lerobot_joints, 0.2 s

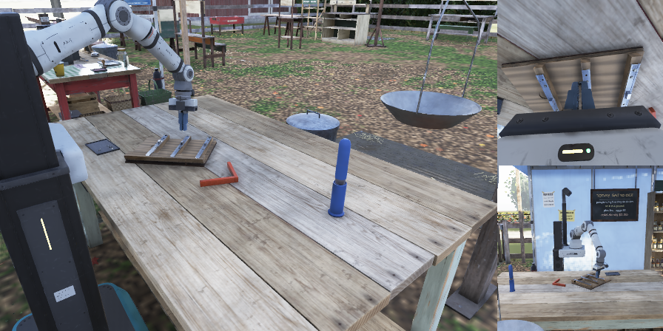R joints 69 65 68 -5 57 -21, 269 -595 80, -13 15 -98, -71 -70 -1, 5. Torso joints 585. Base. Camera -1024 8 578, 73 -53 -44, -59 -81 0
{"j1.pos": 69.2, "j2.pos": 65.4, "j3.pos": 68.3, "j4.pos": -4.6, "j5.pos": 57.2, "j6.pos": -21.0, "grip.pos": 4, "t1.pos": 585.0, "forward.pos": 0.0, "left.pos": 0.0, "turn_left.pos": 0.0}

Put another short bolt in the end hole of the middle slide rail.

{"j1.pos": 70.1, "j2.pos": 66.0, "j3.pos": 68.3, "j4.pos": -4.8, "j5.pos": 53.8, "j6.pos": -23.3, "grip.pos": 4, "t1.pos": 585.0, "forward.pos": -0.1, "left.pos": 0.0, "turn_left.pos": 0.0}
